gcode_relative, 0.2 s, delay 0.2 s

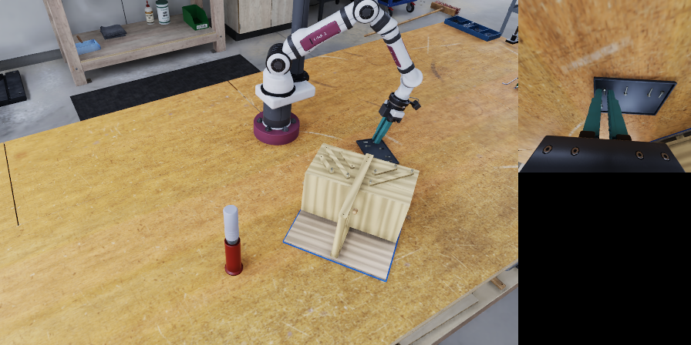R 238 276 20, -9 -26 -96, 94 -34 0, 10. Camera 1007 -669 880, -64 38 -67, 50 86 1

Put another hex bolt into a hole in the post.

G91 G1 X0.4 Y-0.7 Z1.6 A0.0 B0.1 C-1.0 S10.0
